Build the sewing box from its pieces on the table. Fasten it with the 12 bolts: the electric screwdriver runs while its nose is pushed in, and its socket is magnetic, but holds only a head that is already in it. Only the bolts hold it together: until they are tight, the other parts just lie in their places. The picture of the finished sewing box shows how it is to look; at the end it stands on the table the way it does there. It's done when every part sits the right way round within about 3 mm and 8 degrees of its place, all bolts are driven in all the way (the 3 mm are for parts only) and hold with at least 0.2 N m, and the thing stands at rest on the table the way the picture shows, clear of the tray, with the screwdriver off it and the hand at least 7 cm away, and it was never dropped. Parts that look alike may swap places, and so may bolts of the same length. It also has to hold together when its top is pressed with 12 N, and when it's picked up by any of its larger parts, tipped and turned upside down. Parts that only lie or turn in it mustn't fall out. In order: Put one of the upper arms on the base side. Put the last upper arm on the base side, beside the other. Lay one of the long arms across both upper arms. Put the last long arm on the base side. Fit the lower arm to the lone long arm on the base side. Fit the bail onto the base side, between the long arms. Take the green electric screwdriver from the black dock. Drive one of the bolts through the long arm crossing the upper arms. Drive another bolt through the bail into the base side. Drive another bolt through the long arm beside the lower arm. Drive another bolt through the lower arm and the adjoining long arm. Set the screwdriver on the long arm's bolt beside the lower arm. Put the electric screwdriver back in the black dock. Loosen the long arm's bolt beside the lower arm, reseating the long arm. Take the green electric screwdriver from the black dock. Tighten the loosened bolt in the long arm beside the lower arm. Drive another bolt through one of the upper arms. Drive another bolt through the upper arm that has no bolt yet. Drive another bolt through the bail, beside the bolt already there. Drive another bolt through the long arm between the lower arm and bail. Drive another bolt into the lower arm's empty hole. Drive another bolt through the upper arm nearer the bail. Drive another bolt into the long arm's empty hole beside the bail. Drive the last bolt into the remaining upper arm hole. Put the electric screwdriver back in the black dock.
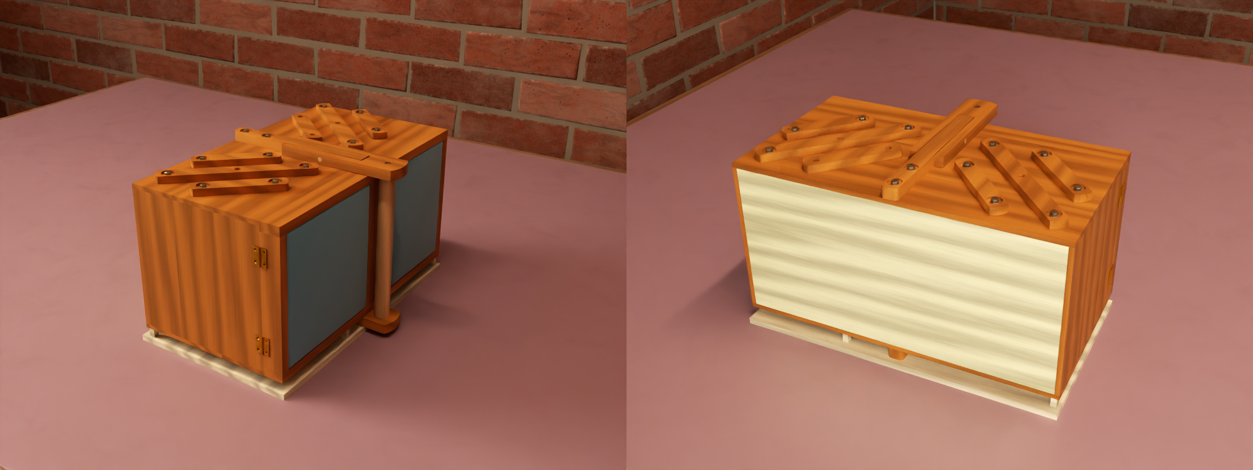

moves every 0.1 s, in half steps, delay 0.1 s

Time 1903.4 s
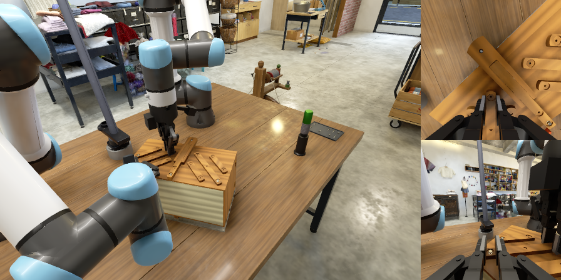C535 R439610379459503591591499541014 L464613396500600500552500415015

hold
hold
hold
hold
hold
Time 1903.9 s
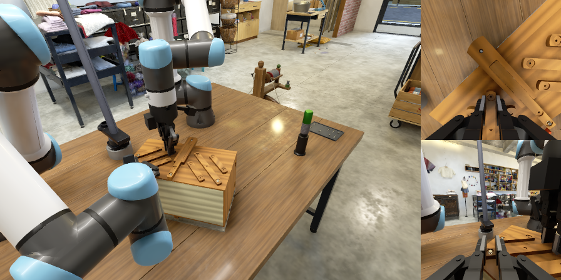C535 R439610379459503591591499541014 L464613396500600500552500415015

hold
hold
hold
hold
hold
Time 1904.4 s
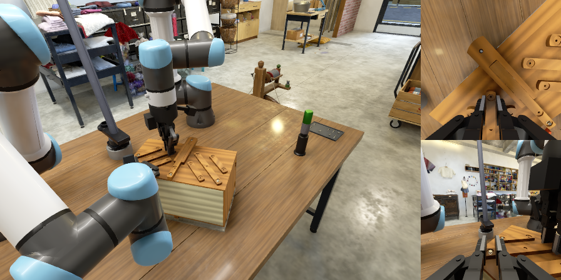C535 R439610379459503591591499541014 L464613396500600500552500415015

hold
hold
hold
hold
hold
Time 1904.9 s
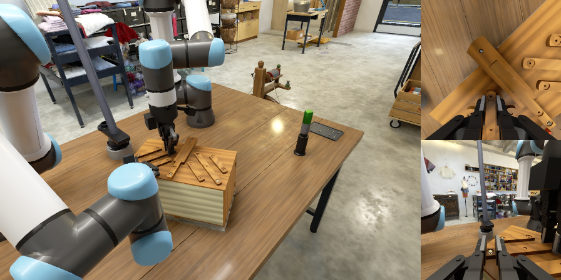C535 R439610379459503591591499541014 L464613396500600500552500415015

hold
hold
hold
hold
hold
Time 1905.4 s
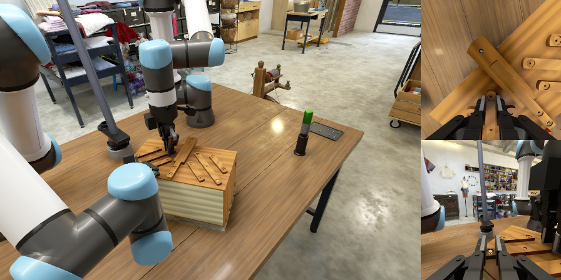C535 R439610379459503591591499541014 L464613396500600500552500415015

hold
hold
hold
hold
hold
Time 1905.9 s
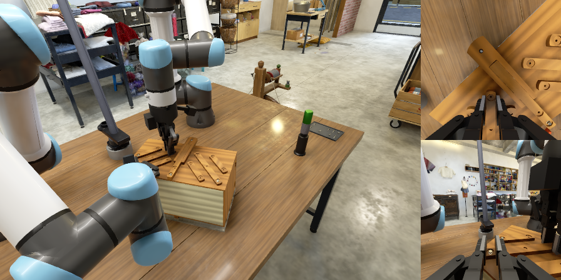C535 R439610379459503591591499541014 L464613396500600500552500415015

hold
hold
hold
hold
hold
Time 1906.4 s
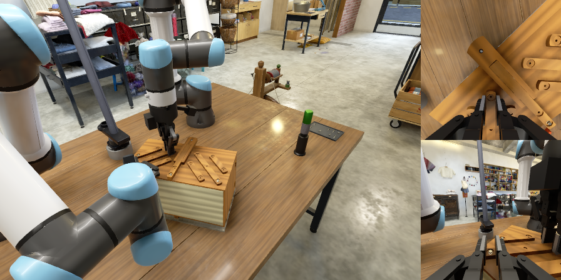C535 R439610379459503591591499541014 L464613396500600500552500415015

hold
hold
hold
hold
hold
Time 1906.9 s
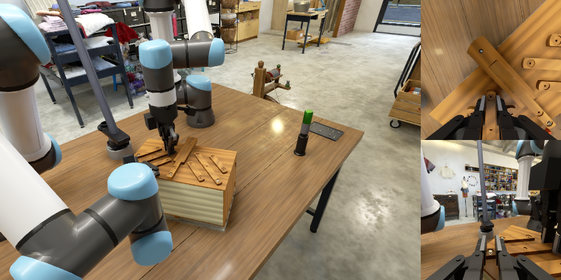C535 R439610379459503591591499541014 L464613396500600500552500415015

hold
hold
hold
hold
hold
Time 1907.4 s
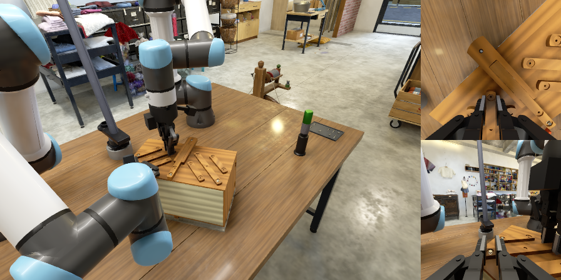C535 R439610379459503591591499541014 L464613396500600500552500415015

hold
hold
hold
hold
hold
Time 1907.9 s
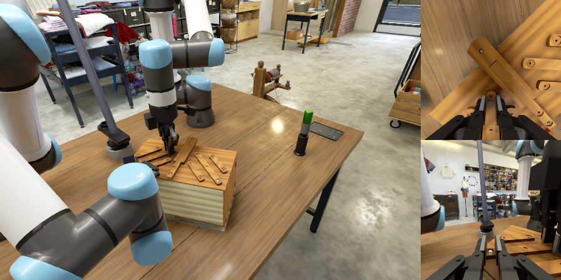C535 R439610379459503591591499541014 L464613396500600500552500415015

hold
hold
hold
hold
hold
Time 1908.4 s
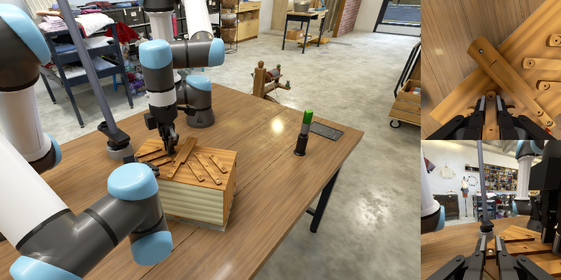C535 R439610379459503591591499541014 L464613396500600500552500415015

hold
hold
hold
hold
hold
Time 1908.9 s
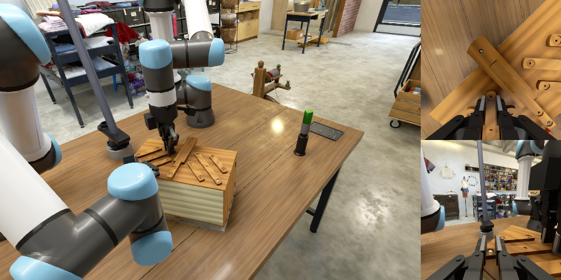C535 R439610379459503591591499541014 L464613396500600500552500415015

hold
hold
hold
hold
hold
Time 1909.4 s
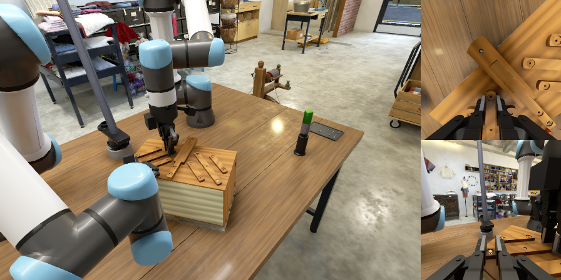C535 R439610379459503591591499541014 L464613396500600500552500415015

hold
hold
hold
hold
hold
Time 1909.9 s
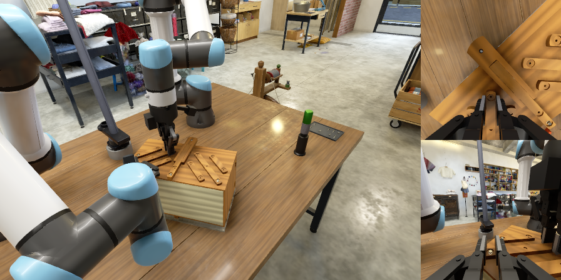C535 R439610379459503591591499541014 L464613396500600500552500415015

hold
hold
hold
hold
hold
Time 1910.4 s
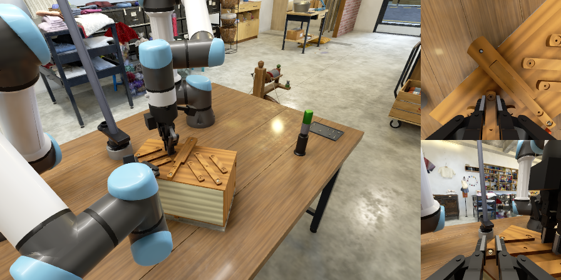C535 R439610379459503591591499541014 L464613396500600500552500415015

hold
hold
hold
hold
hold
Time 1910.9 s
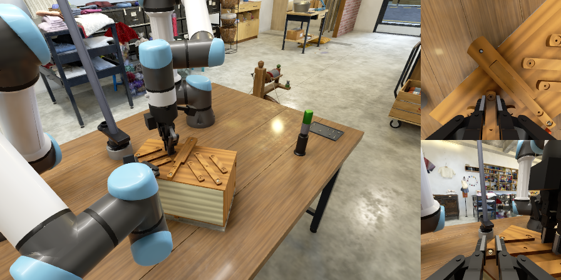C535 R439610379459503591591499541014 L464613396500600500552500415015

hold
hold
hold
hold
hold
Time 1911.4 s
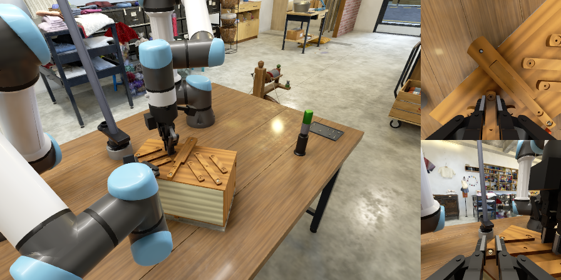C535 R439610379459503591591499541014 L464613396500600500552500415015

hold
L500502500
L500502500500500500514
R500498500 L500502500500500500507
R501496499
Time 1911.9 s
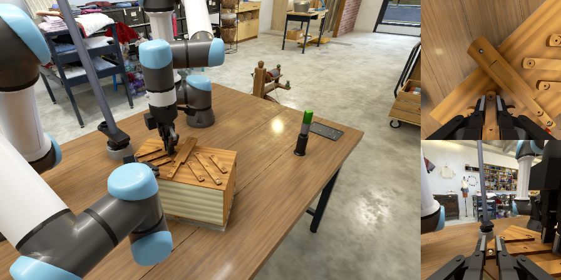C535 R439610379459503591591499541014 L464613396500600500552500415023

R503494494
R503490489
R505482485
R508474482
R512466475 L500498500
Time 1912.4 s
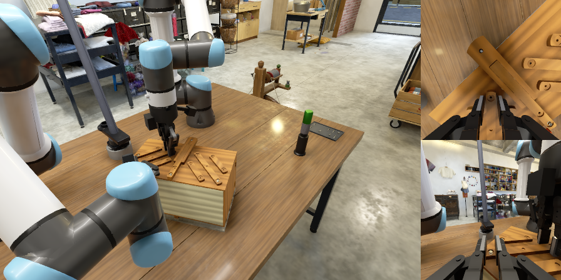C535 R440607377459503591591499541014 L464613396500600500552500415023

R515458469 L500496500
R517450465 L500486500
R518444464 L500476500
R518444467496498498500 L501468501
R520444468492498494507 L504460504501498501500
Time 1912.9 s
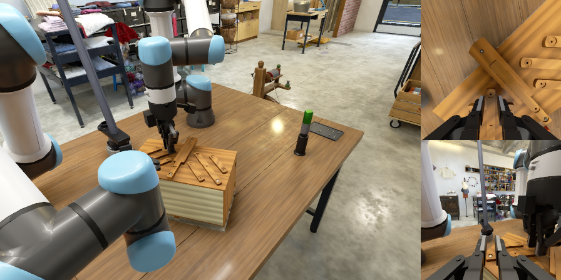C535 R444594368459504591591500541014 L464609396500600499552500415023

R519450477483496488500 L515456508504492502500
R519458485475494482512 L529458511508488503500
R522466491468492478500 L547466519513482505500
R523476492463490472508 L564478528517476506508
R524484494459490470500 L574488533518470508500
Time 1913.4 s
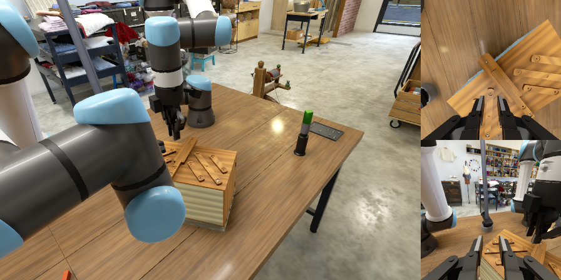C535 R449583363457527586589496546027 L470599399497600504560505420023

R524486494459490470507 L581496534521466508500
R526484492457490469500 L585498536524464508500
R526484492457490469510 L583500537524464508500
R527482494457490469500 L583500540522464509500
R527482491457490469500 L581500540522464509508
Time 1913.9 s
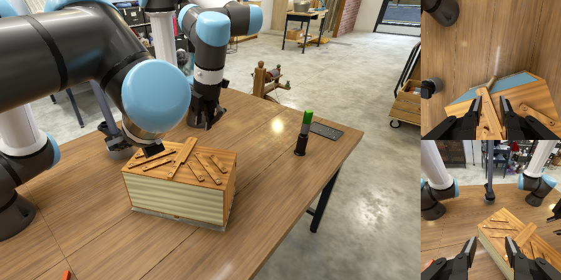C535 R457578360464572560581492558051 L494597409484596521582525448031

R526480492455490469500 L583500537524464508500
R524482494455490469500 L585502536525464509500
R526482492456490467500 L588504536524464511500
R526480492457490469500 L588502536524466511500
R521482494463492472500 L584500534524466511500
